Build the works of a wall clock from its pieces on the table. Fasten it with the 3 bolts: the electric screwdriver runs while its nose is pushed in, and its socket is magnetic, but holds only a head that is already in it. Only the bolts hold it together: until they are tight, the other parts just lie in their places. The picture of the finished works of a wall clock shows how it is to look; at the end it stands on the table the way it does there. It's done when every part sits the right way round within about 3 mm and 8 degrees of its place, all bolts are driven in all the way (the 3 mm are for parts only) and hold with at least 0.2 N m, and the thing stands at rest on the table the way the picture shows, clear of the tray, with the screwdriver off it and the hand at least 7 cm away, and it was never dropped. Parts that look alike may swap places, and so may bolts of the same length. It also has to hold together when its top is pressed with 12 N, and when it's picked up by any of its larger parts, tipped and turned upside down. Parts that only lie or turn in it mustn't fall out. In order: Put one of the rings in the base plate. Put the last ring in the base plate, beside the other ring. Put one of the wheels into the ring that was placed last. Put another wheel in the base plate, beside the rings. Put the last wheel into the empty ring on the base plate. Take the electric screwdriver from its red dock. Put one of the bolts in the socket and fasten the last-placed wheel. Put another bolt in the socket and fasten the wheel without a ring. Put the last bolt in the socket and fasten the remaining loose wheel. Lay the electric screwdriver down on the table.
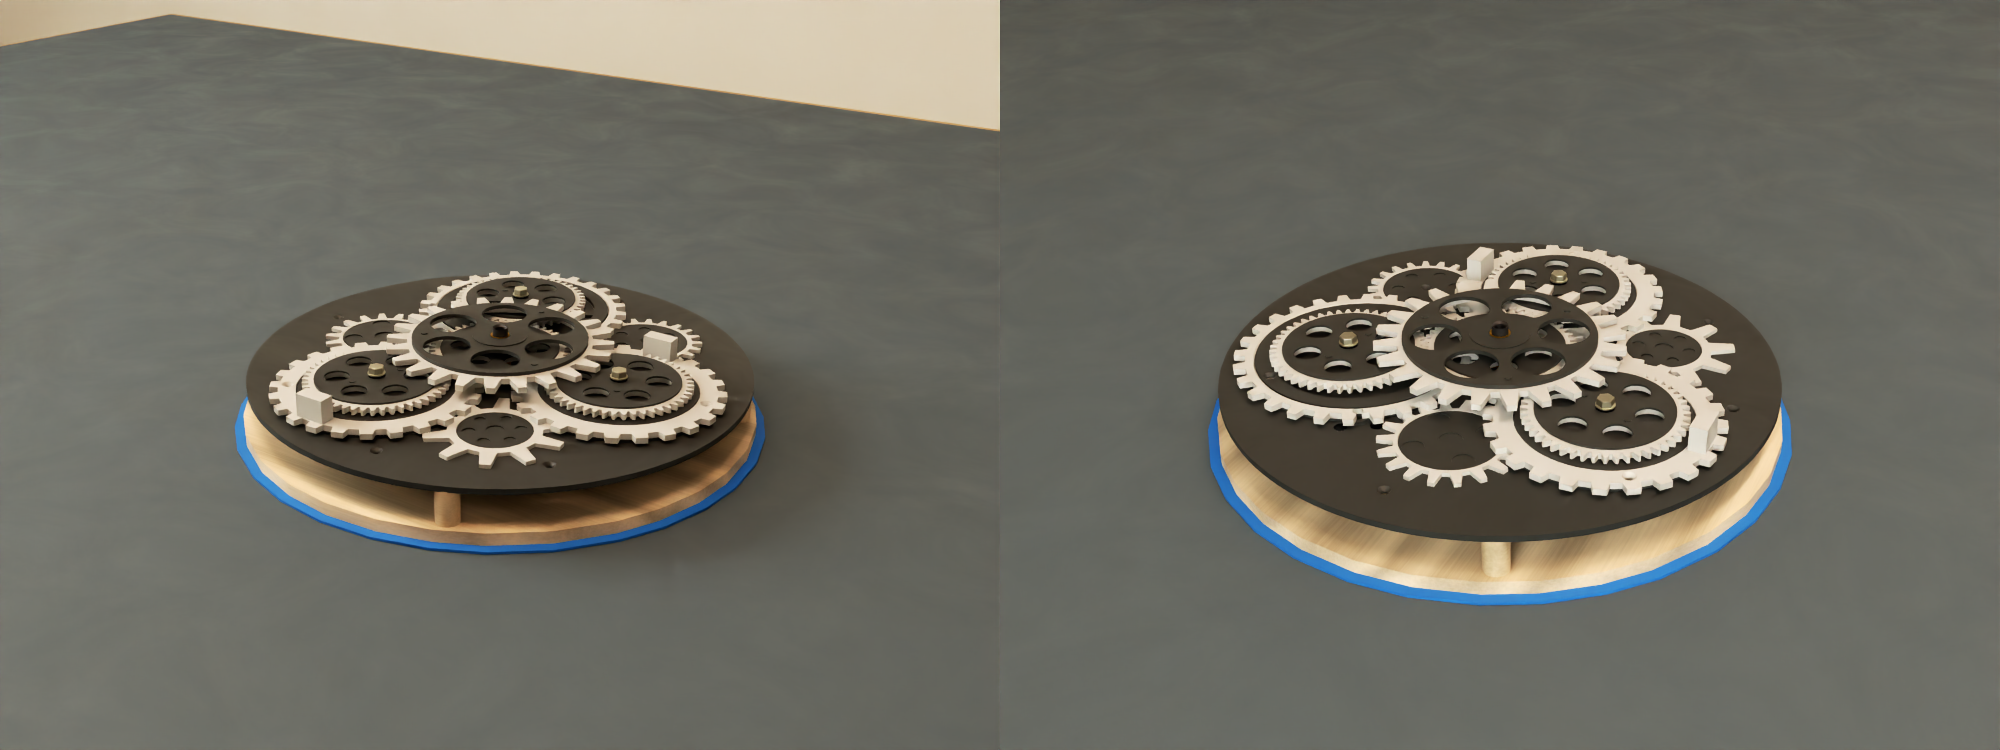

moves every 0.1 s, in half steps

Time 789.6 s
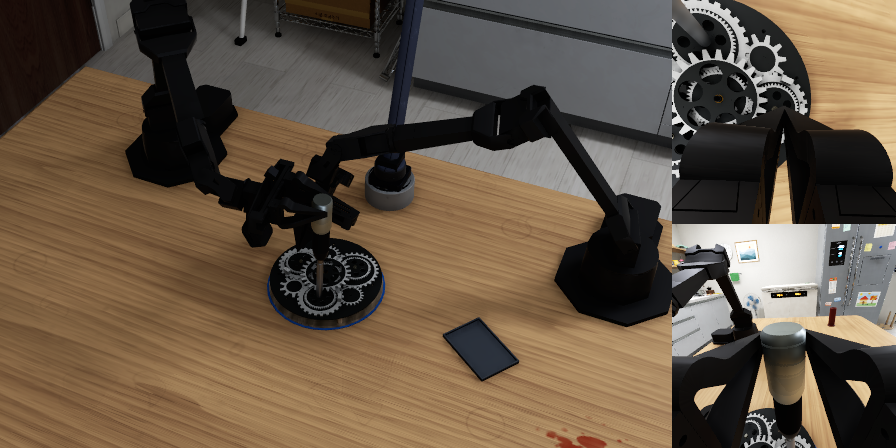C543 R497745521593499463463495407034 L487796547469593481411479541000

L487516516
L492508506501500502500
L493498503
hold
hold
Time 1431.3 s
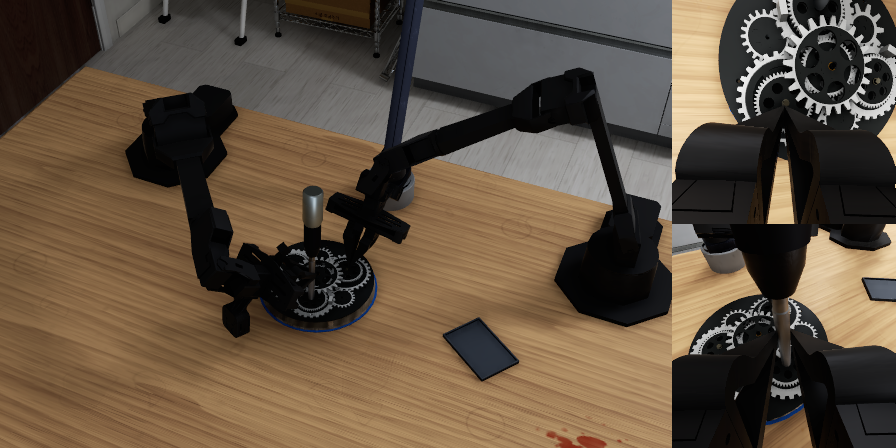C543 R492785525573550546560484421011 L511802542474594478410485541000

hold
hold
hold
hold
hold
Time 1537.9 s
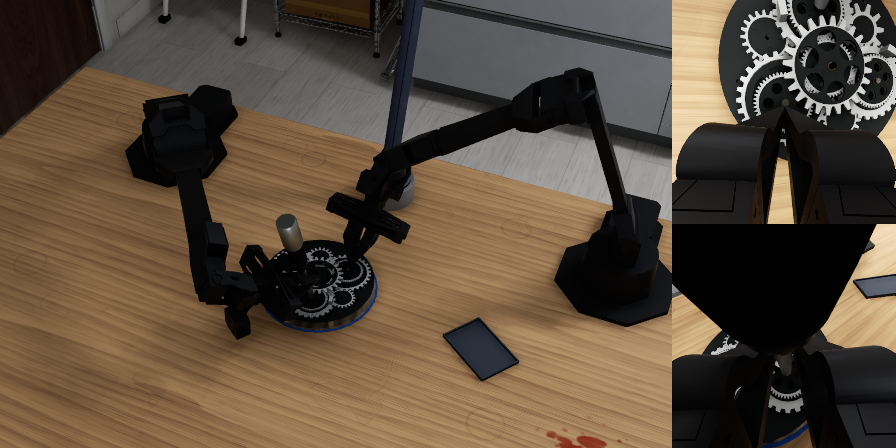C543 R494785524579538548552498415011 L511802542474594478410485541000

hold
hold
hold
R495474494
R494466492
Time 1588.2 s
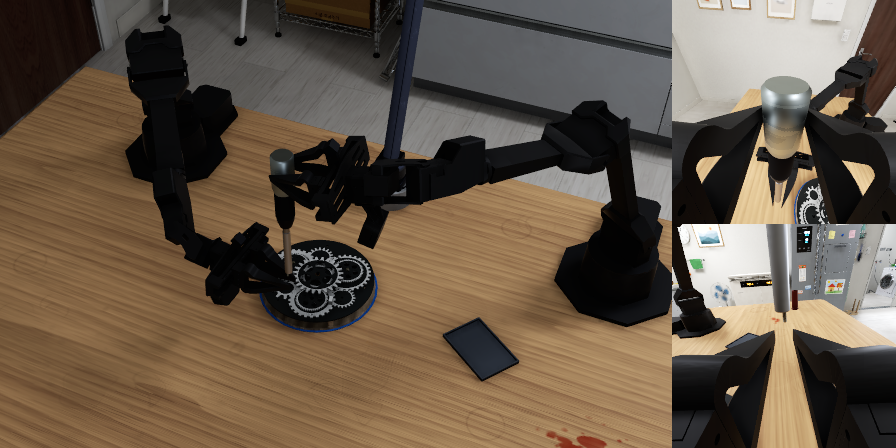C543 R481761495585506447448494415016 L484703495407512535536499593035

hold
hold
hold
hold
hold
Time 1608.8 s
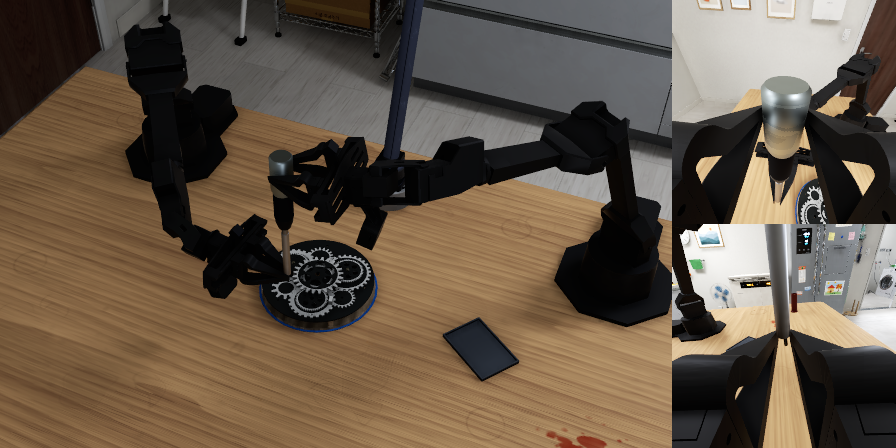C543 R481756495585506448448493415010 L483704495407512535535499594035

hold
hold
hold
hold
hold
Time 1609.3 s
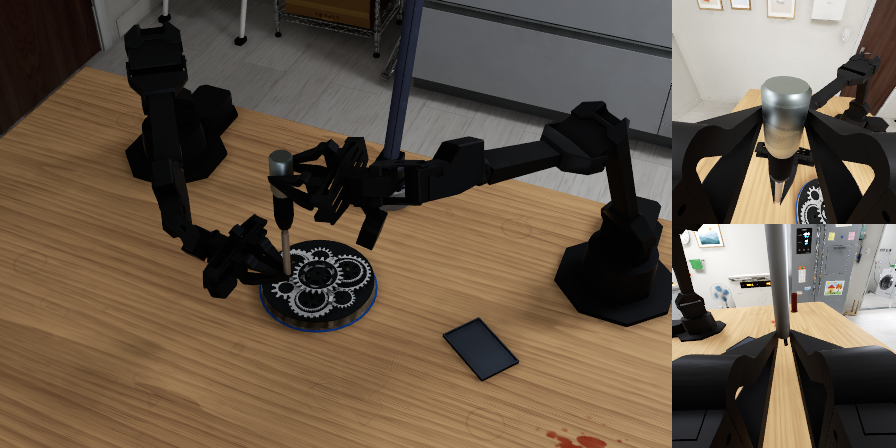C543 R481756495585506448448493415010 L483704495407512535535499594035

hold
hold
R498440504
hold
hold
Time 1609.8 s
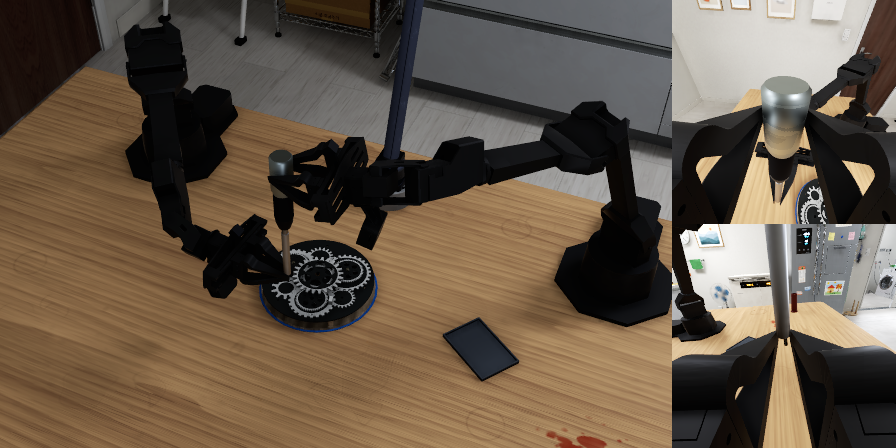C543 R481756495585506448448493415010 L483704495407512535535499594035

hold
hold
hold
hold
hold
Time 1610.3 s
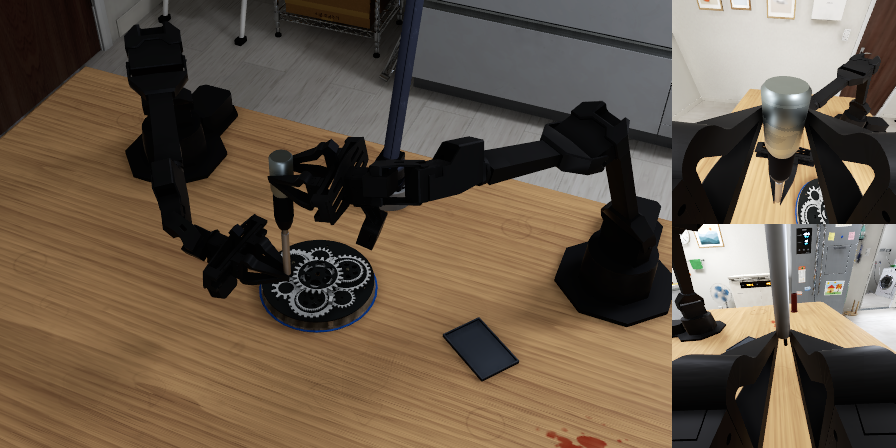C543 R481756495585506448448493415010 L483704495407512535535499594035

hold
hold
hold
hold
hold
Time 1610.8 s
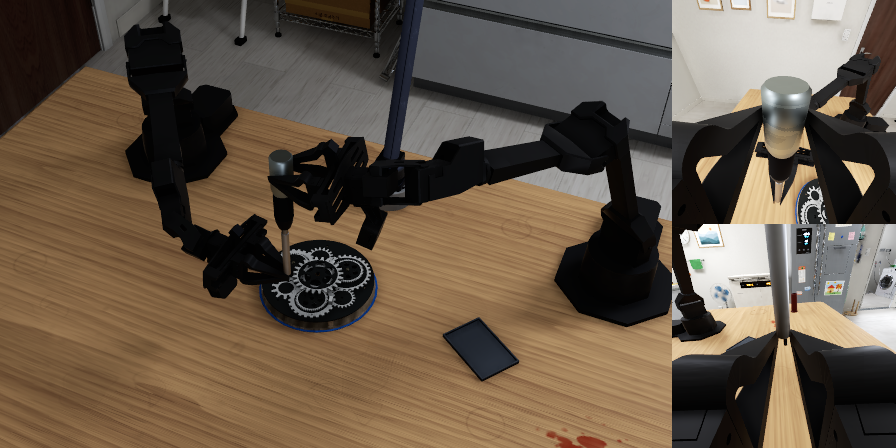C543 R481756495585506448448493415010 L483704495407512535535499594035

hold
hold
hold
hold
hold
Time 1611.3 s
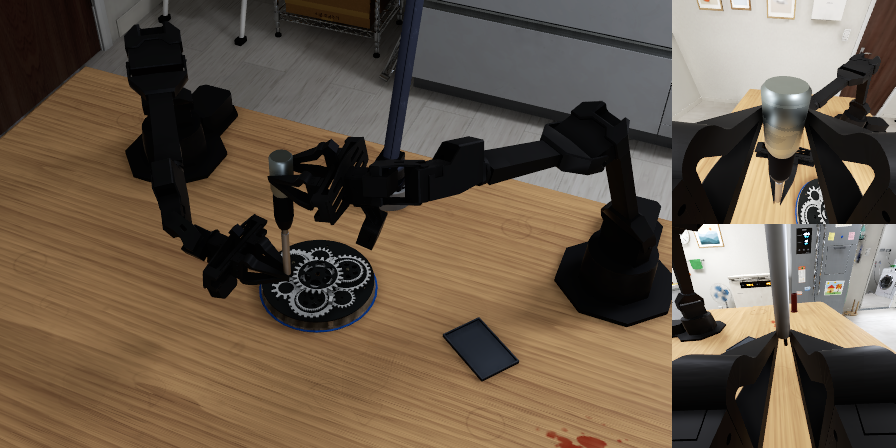C543 R481756495585506448448493415010 L483704495407512535535499594035

hold
hold
hold
hold
hold
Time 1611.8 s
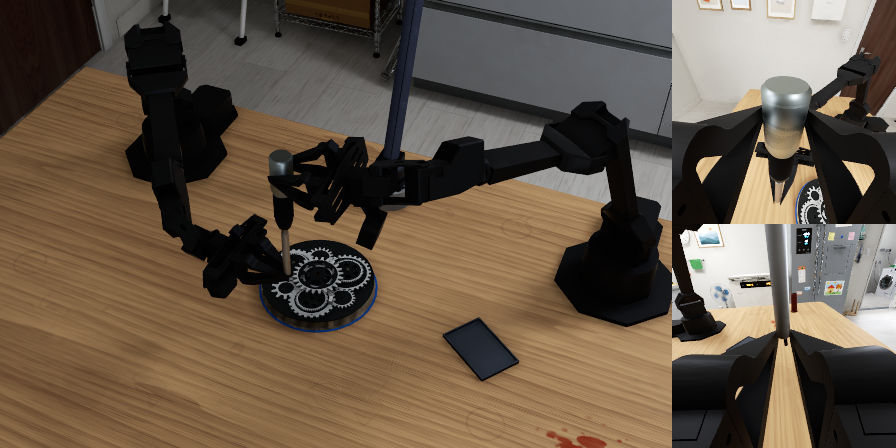C543 R481756495585506448448493415010 L483704495407512535535499594035

hold
hold
hold
hold
hold
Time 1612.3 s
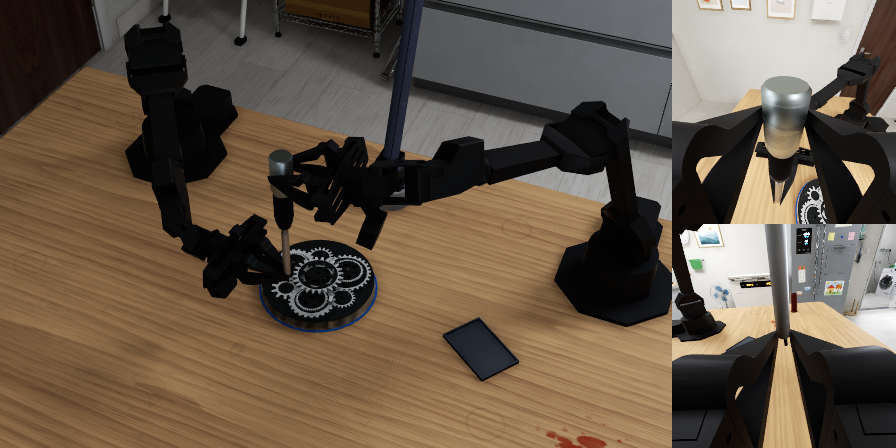C543 R481756495585506448448493415010 L483704495407512535535499594035

hold
R498440504489500496514
R498440504489500496505
hold
hold
hold
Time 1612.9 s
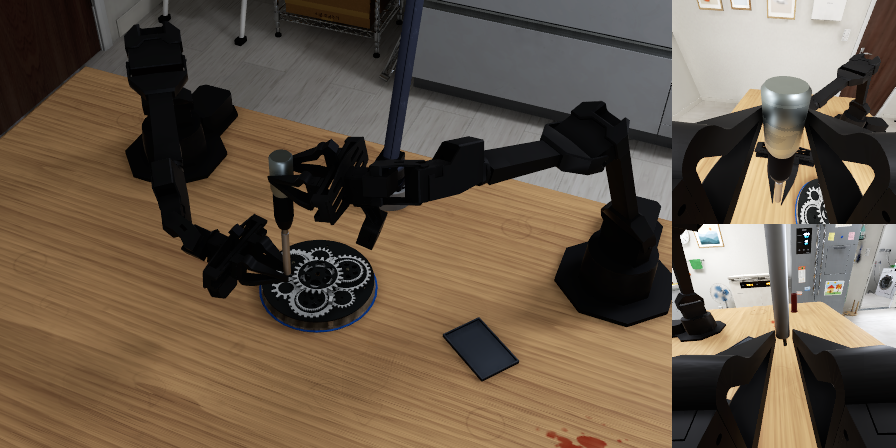C543 R481756495585506448448493415015 L483704495407512535535499594035

hold
R498446504
R496468501
R495492497
R493502498
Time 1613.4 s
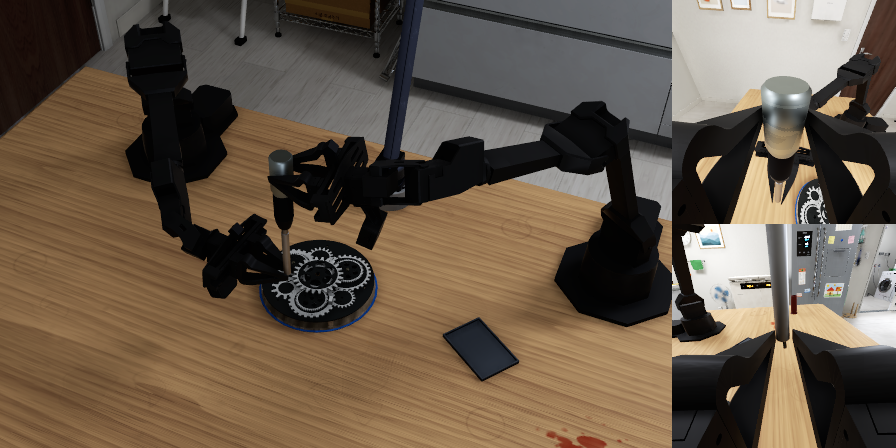C543 R481756495585505448448492415015 L483704495407512535535499594035

R493510498
R494506499
hold
R497494500
R497492500
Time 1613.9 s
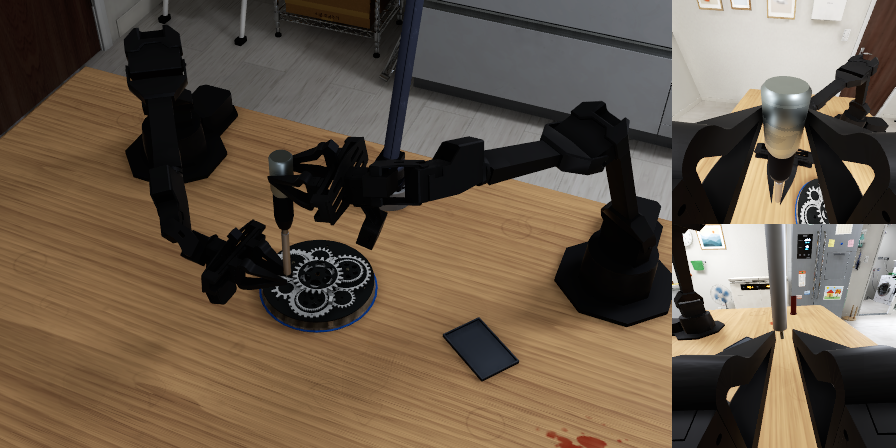C543 R480758494585503447448490415015 L483704495407512535535499594035

hold
hold
hold
hold
hold
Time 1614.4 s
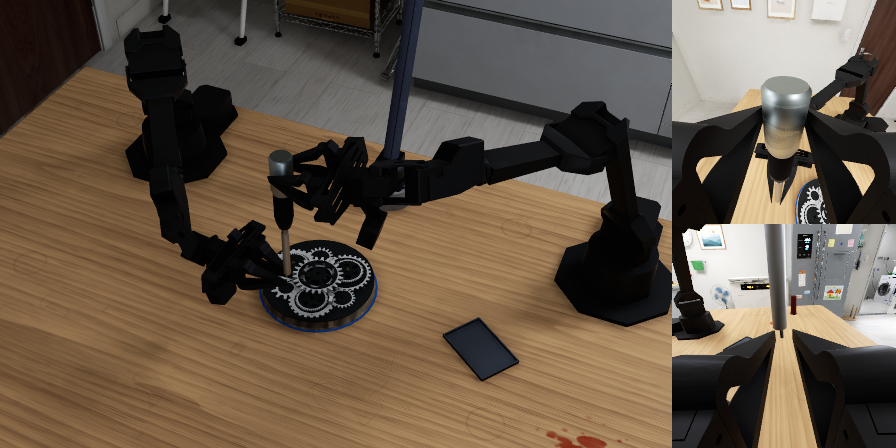C543 R480758494585503447448491415015 L483704495407512535535499594035

hold
hold
hold
hold
hold
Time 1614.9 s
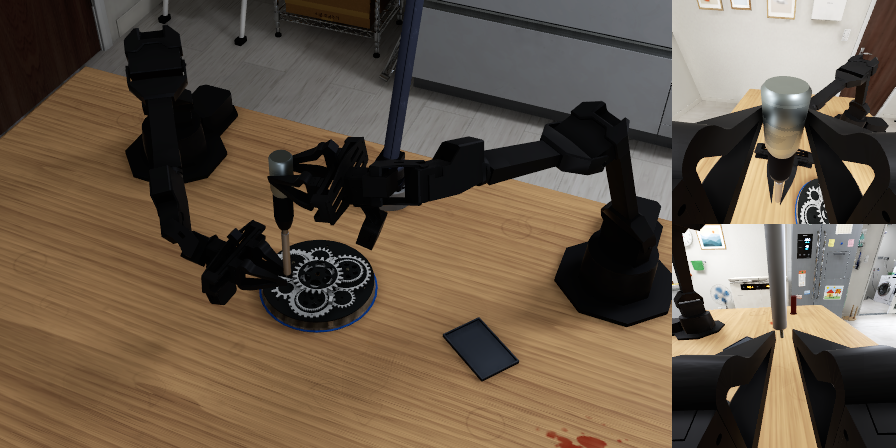C543 R480758494585503447448491415015 L483704495407512535535499594035

hold
hold
hold
hold
hold
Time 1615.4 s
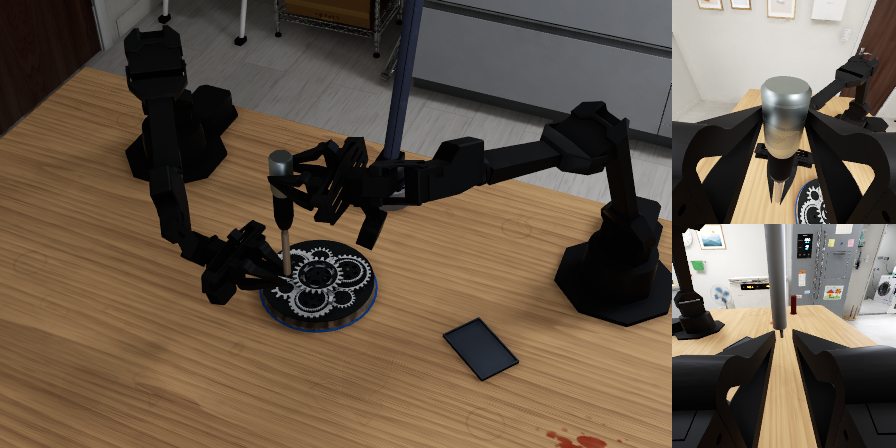C543 R480758494585503447448491415015 L483704495407512535535499594035

hold
hold
hold
hold
hold
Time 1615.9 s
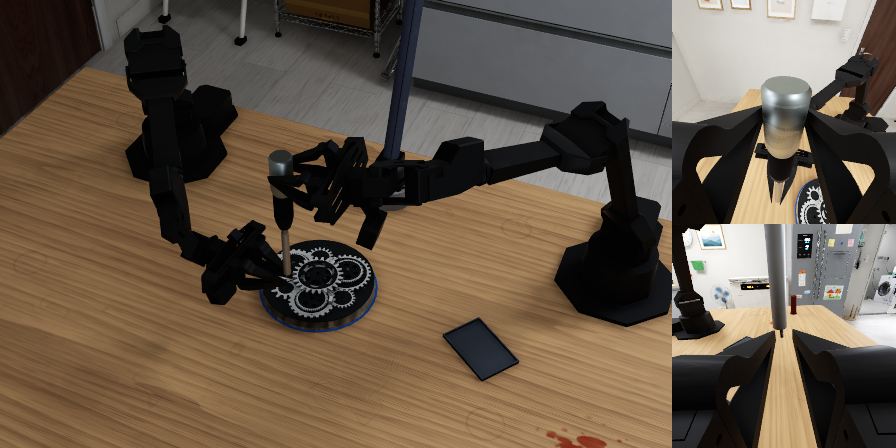C543 R480758494585503447448491415015 L483704495407512535535499594035

hold
hold
hold
hold
hold
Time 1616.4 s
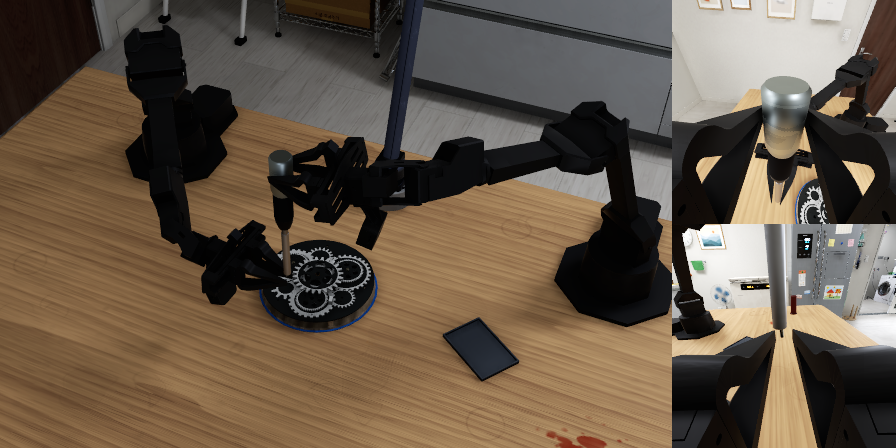C543 R480758494585503447448491415015 L483704495407512535535499594035

hold
hold
hold
hold
hold
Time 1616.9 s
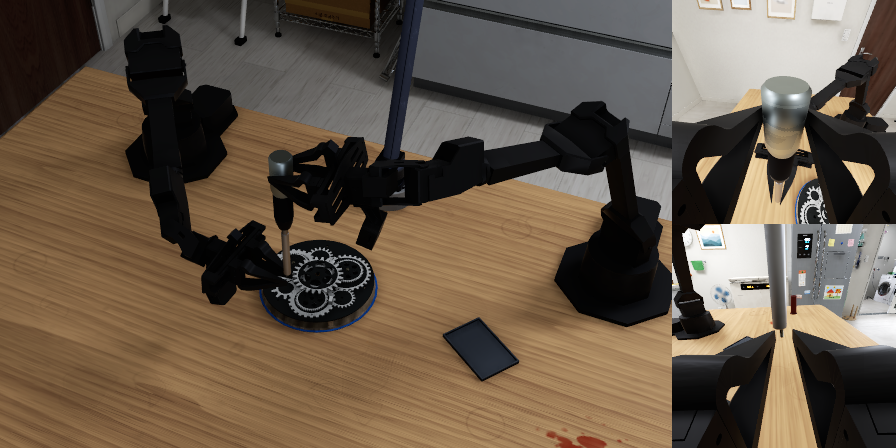C543 R480758494585503447448491415015 L483704495407512535535499594035

hold
hold
hold
hold
hold
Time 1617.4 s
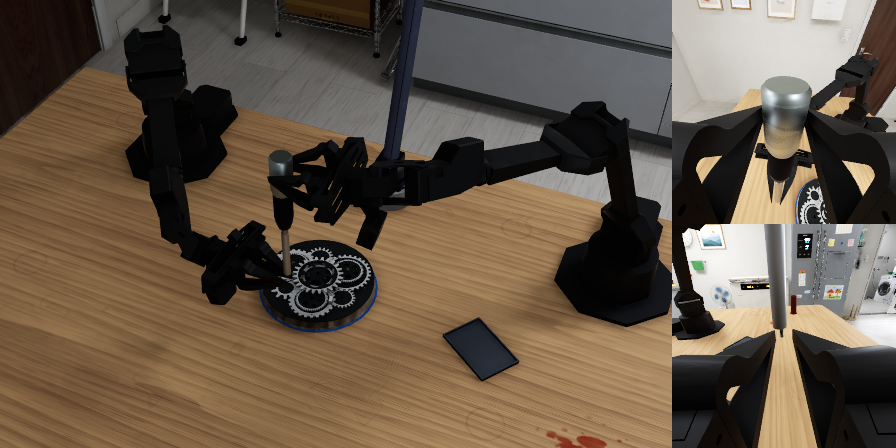C543 R480758494585503447448491415015 L483704495407512535535499594035

hold
hold
hold
hold
hold
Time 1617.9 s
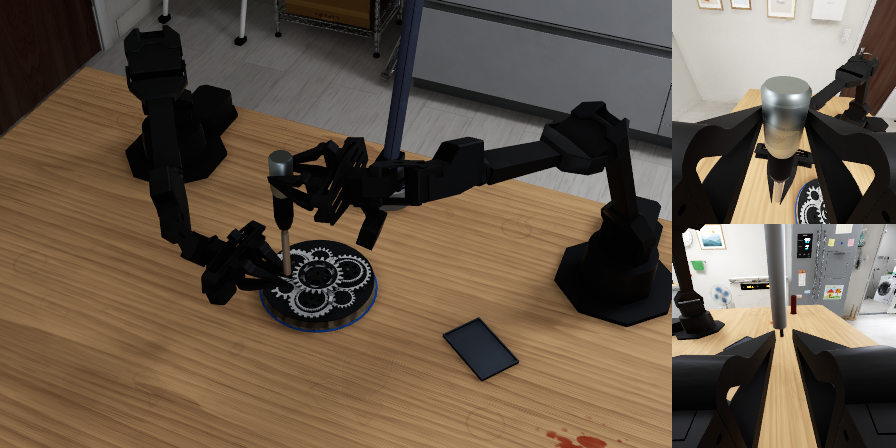C543 R480758494585503447448491415015 L483704495407512535535499594035

hold
hold
hold
hold
hold
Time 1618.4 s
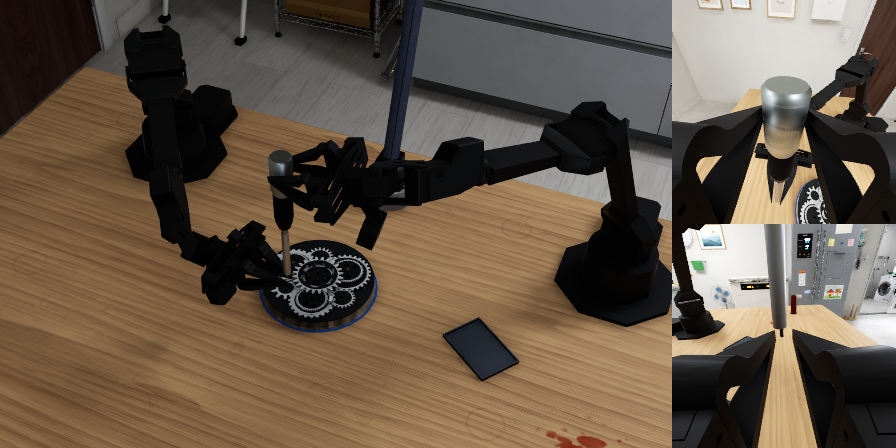C543 R480758494585503447448491415015 L483704495407512535535499594035

hold
hold
hold
hold
hold
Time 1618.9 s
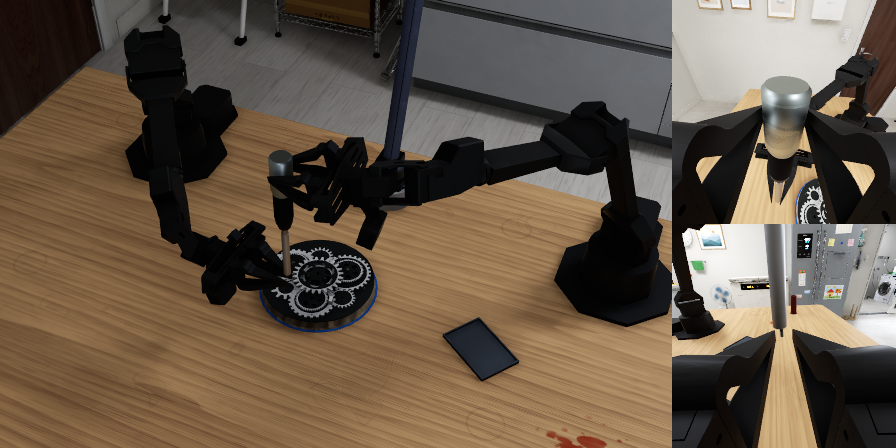C543 R480759494585503447448491415015 L483704495407512535535499594035

hold
hold
hold
hold
hold
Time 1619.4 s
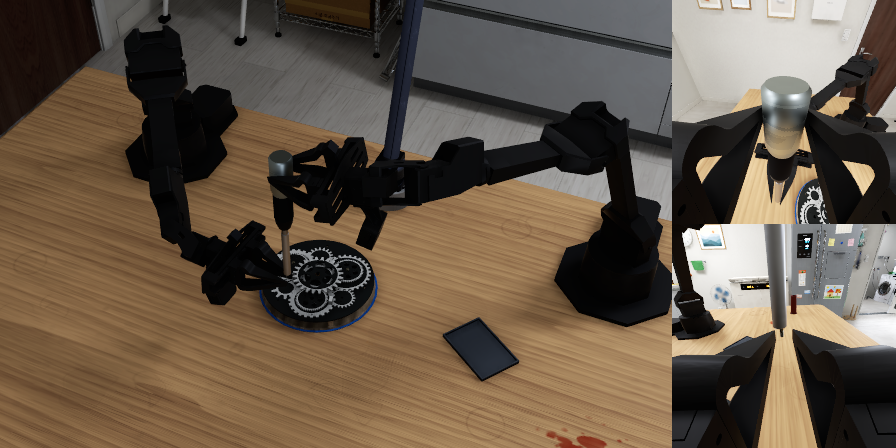C543 R480759494585503447448491415015 L483704495407512535535499594035

hold
hold
hold
hold
hold
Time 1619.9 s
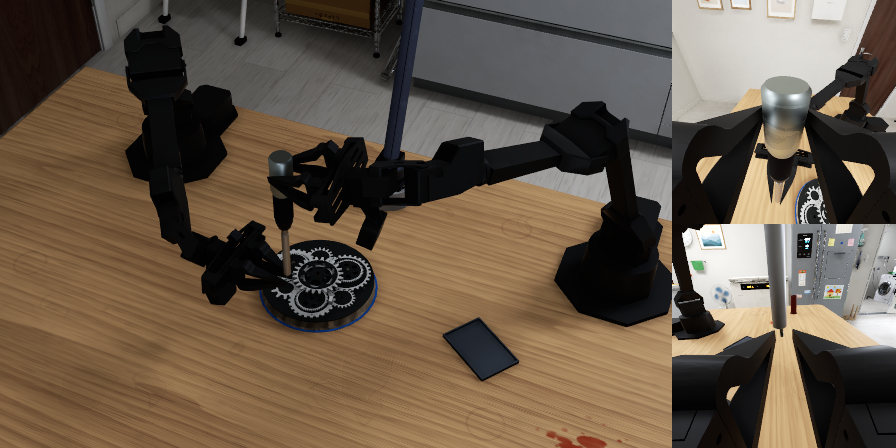C543 R480759494585503447448491415015 L483704495407512535535499594035

hold
hold
hold
hold
hold
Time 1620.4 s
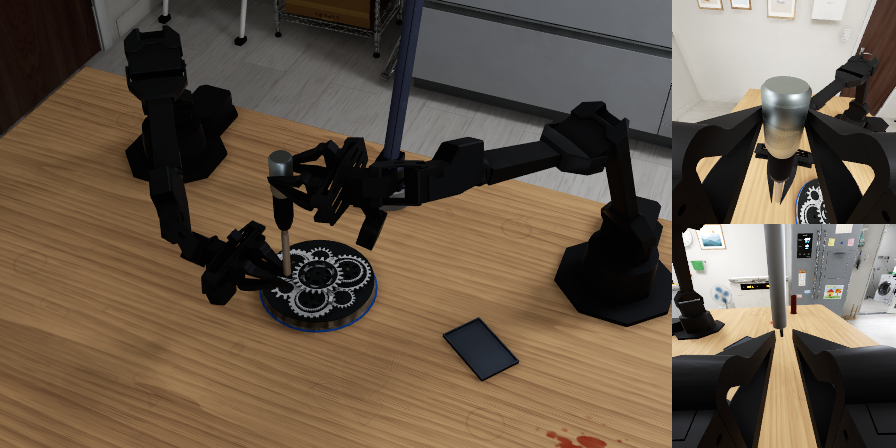C543 R480759494585503447448491415015 L483704495407512535535499594035

hold
hold
hold
hold
R497486500496500498493
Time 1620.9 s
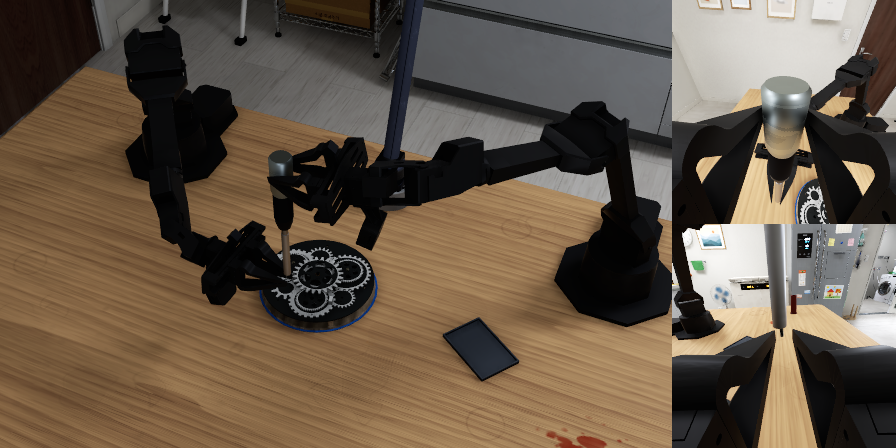C543 R480759494585503447448491415015 L483704495407512535535499594035

hold
hold
hold
hold
hold
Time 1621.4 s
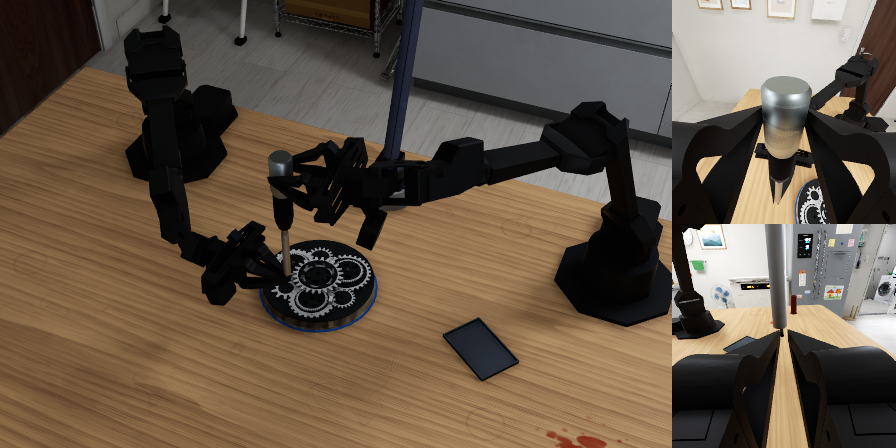C543 R480759495585503448448490415007 L483704495407512535535499594035

hold
R497472500
R497452500
R497436502
R498422504
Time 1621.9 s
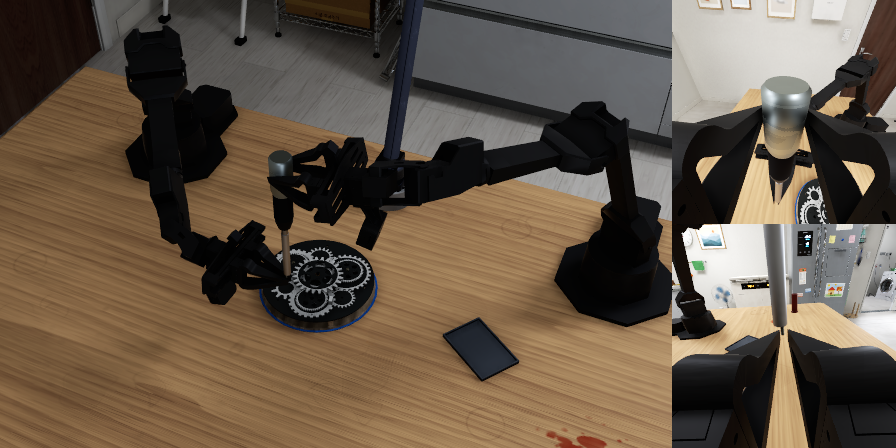C543 R480759495585505448448493415007 L483704495407512535535499594035

R498414507492502499500
R498412507
R501418507
R502428506
hold
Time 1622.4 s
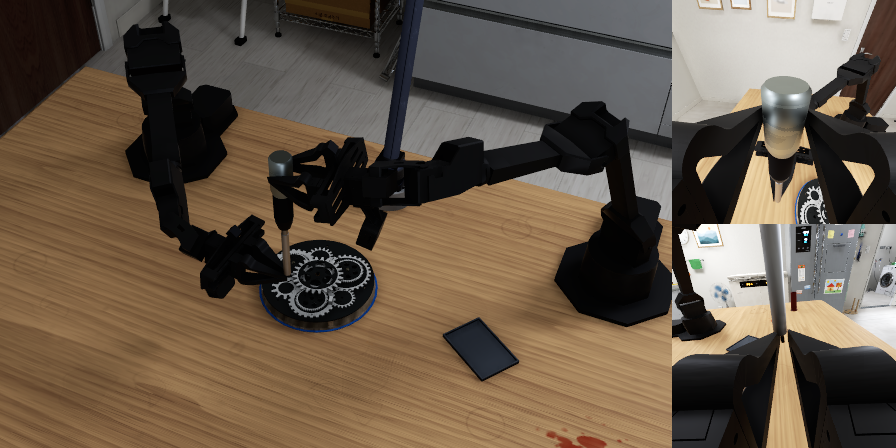C543 R480757495585507447448494415007 L483704495407512535535499594035

R505428506486500496503
R503428507486500496503
R503428507486500496497
hold
R502428506486500496495
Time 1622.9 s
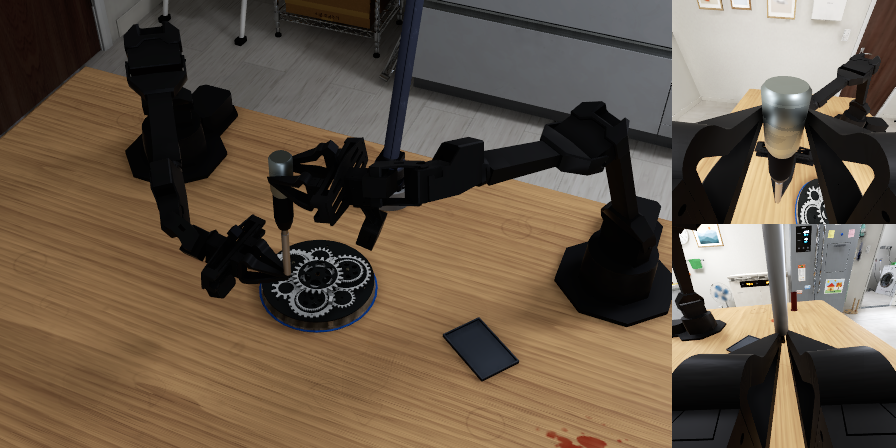C543 R481757495585507448448494415003 L483704495407512535535499594035

hold
hold
hold
hold
hold
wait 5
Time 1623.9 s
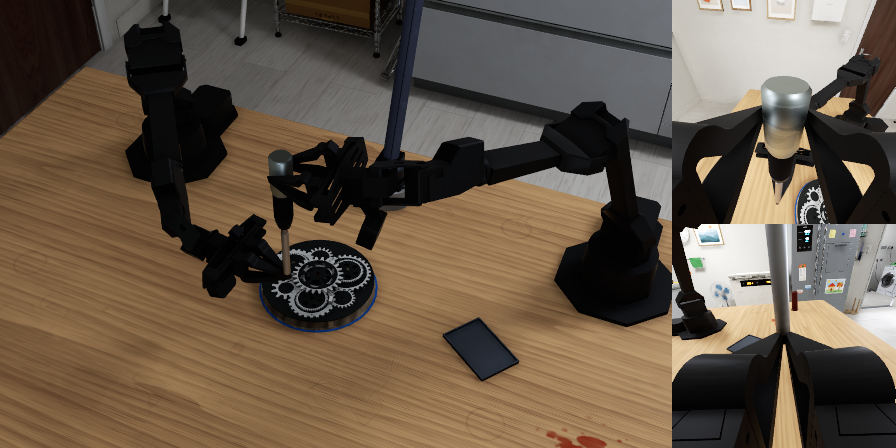C543 R481757495585507448448494415001 L483703495407512535535499594035

hold
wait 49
R498432504
hold
hold
hold
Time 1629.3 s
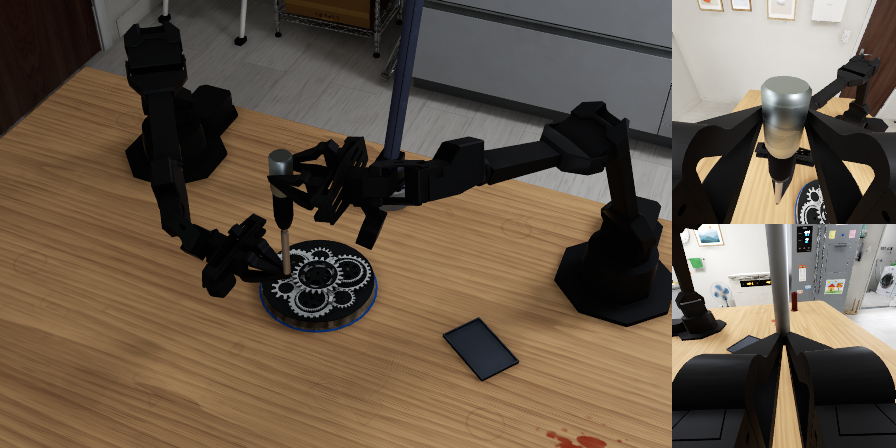C543 R481756495585507448448493415001 L483703495407512535535499594035

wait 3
R498434504
R498438504491500495500
R499446506497500493500
R499458506501500492500 L509470508
R501466504504500492500 L509468508
R502474506504500492500
R502484503501500494500
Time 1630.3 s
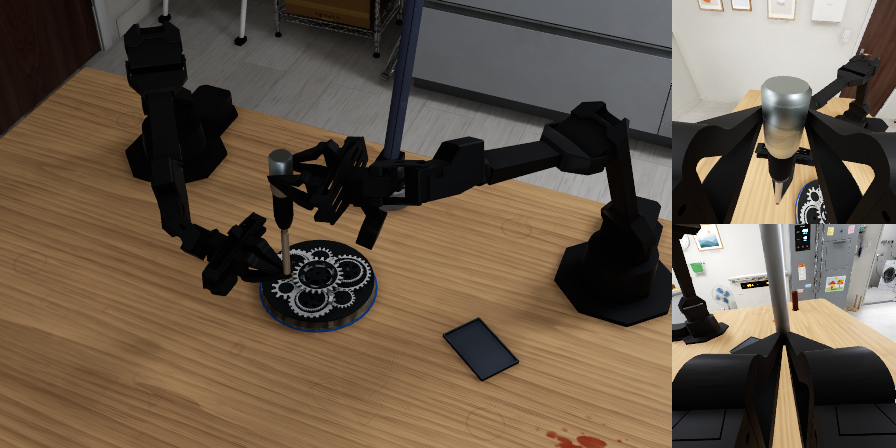C543 R481757495585507448448499415001 L483703495407512535535499594035

R500494500496500498500 L509466511
R500496497488500504500
R499494496482500507500
R496496495482500507500
R496496495487500506500 L509462508
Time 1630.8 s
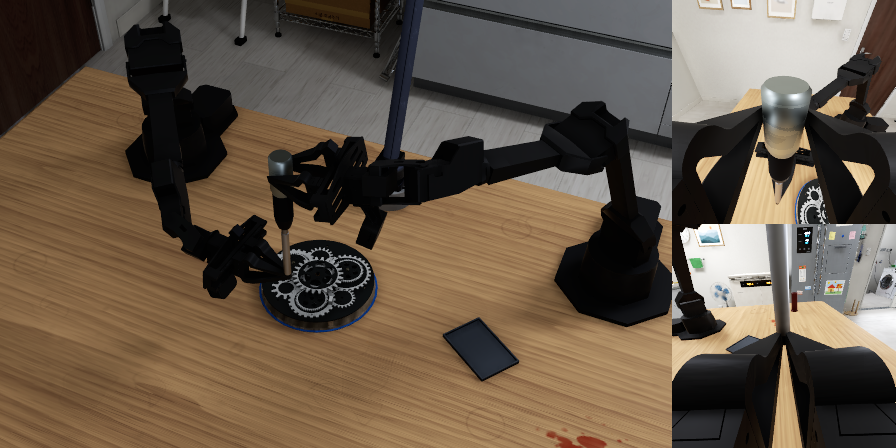C543 R481757495585506448448492415001 L483704495407512535535499594035

R496500498496500501500
R496502501506500495500
R497504502514500492500
R497506502518500491500
L509458508
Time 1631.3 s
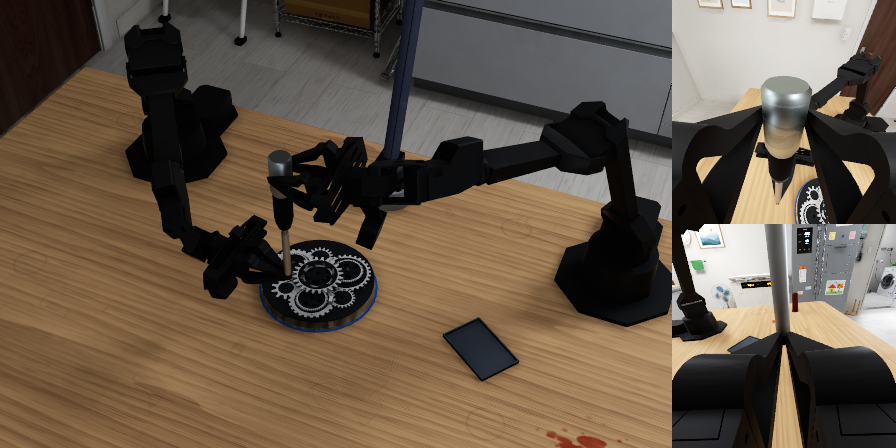C543 R481757495585506448448496415002 L483704495407513535535499594035

R497508500503500498500
R496504498493500503500
R495502494485500507500
R496492495481500508500
R496488495482500507500
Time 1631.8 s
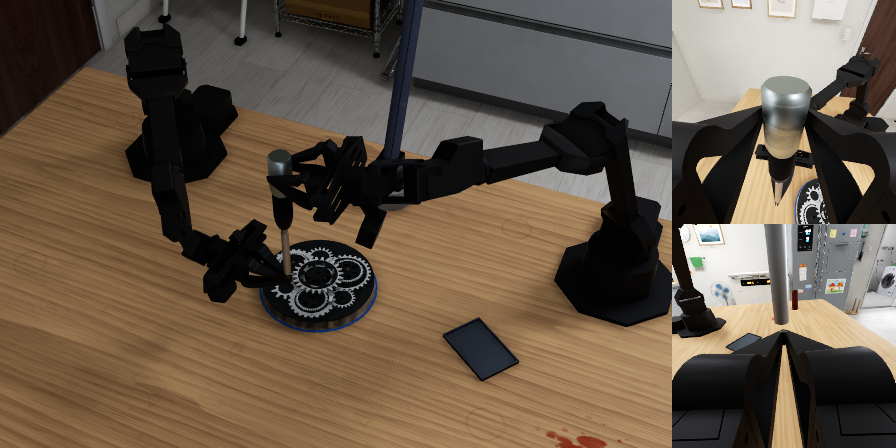C543 R481760495585507448449492415002 L483704495407513535535499594035

R499490498490500503500
R498494501499500498500
R500496503506502495500
R500496503509502493500
hold
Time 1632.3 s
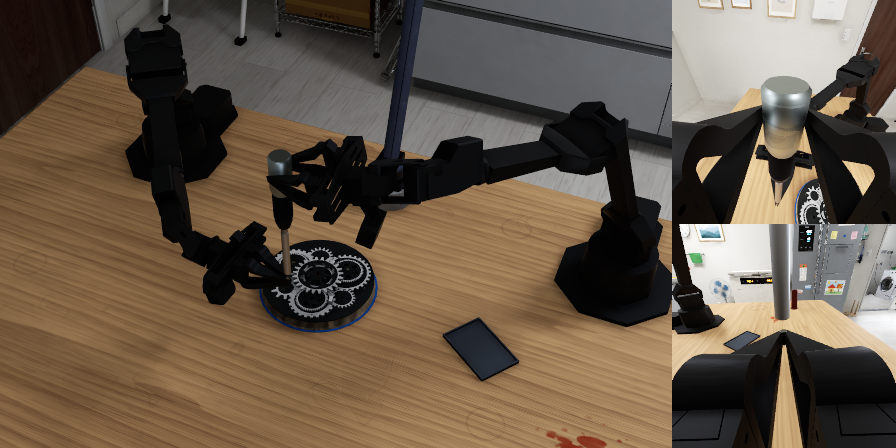C543 R481760495585507448449490415002 L483704495407513535535499594035

R500492500505500493500
R500490500
hold
hold
hold
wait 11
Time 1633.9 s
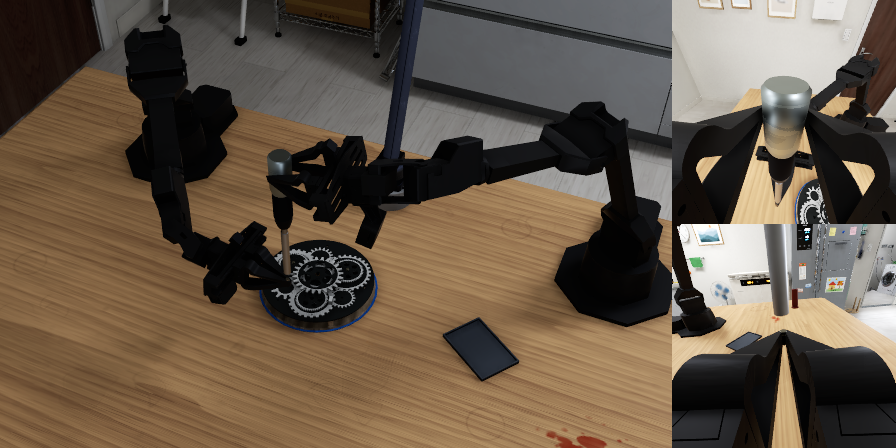C543 R481761495585507448448494415002 L483703495407513535535499594035

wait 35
R502482499
R505478493
R508476491
R514476489
R517480489
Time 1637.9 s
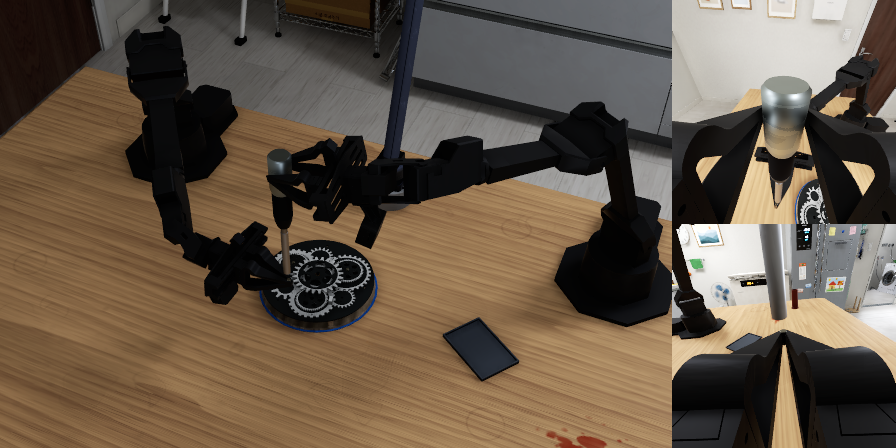C543 R481760494585507448448495415002 L483703495407513535535499594035

R520482489
R515482490
R512482493
hold
R505480496
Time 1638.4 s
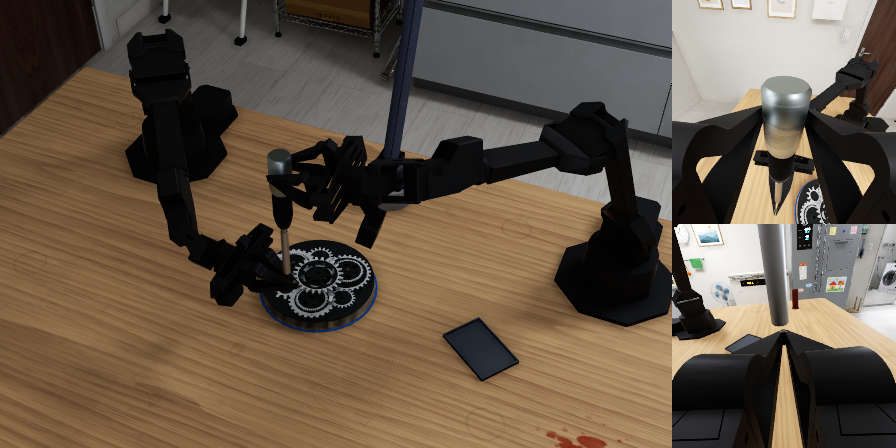C543 R484761493585507448448495414002 L483703495407513535535499594035

hold
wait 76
R500478500
R497464505
R493450511
R487444516
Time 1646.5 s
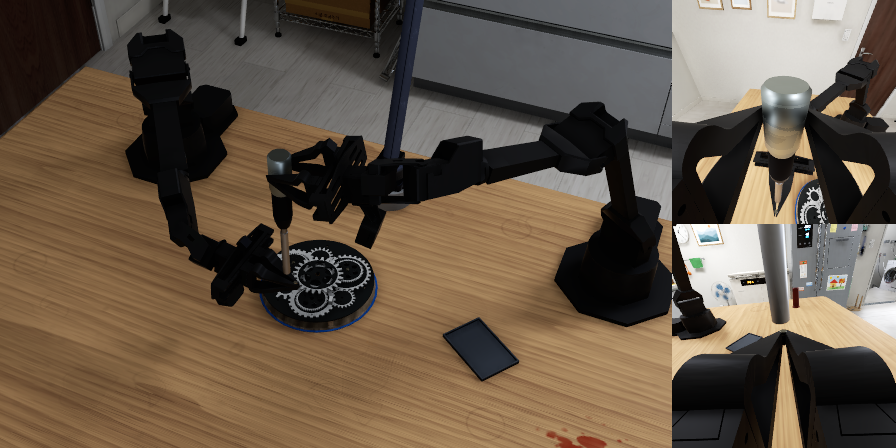C543 R484761494585508449449497414002 L483703495407513535535499594035

R482438517
R480434516
R481434515
R486430511
R491424507490500497500
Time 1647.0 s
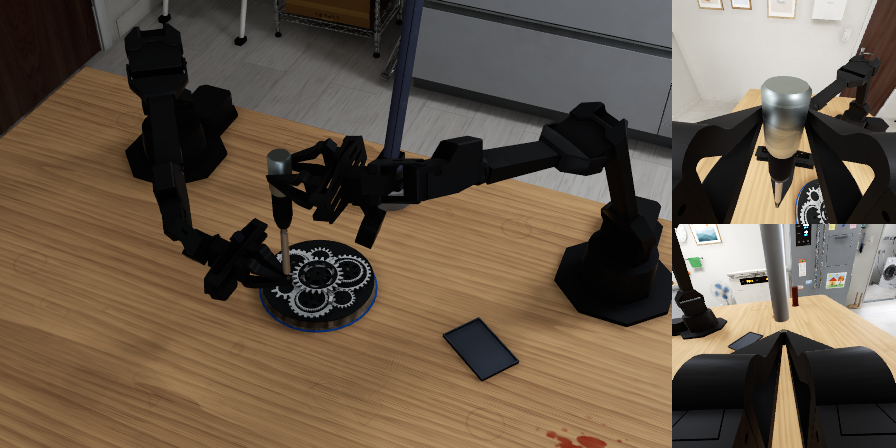C543 R481760495585509448448497414002 L483703495407513535535499594035

R494424505
R495424504
hold
hold
hold
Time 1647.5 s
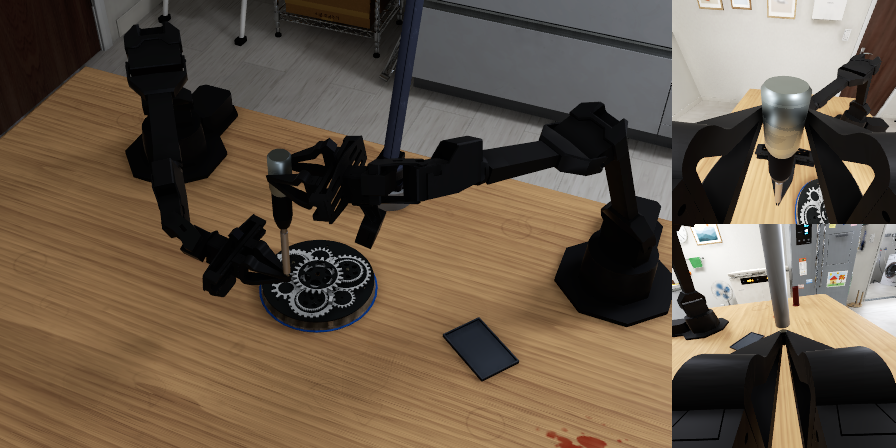C543 R481758495585510449449498414002 L483703495407513535535499594035

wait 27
L512462508
hold
hold
hold
hold
hold
hold
hold
hold
hold
hold
hold
hold
hold
hold
hold
hold
